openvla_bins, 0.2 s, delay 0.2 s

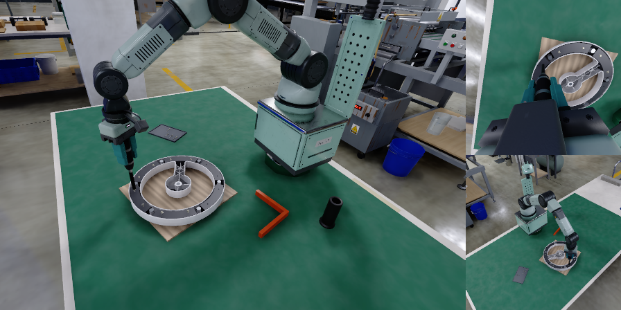R -301 5 721, -7 81 59, 38 -52 76, 29. Camera 616, 6 -81 -58

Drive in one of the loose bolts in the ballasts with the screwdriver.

128 129 128 128 128 128 0
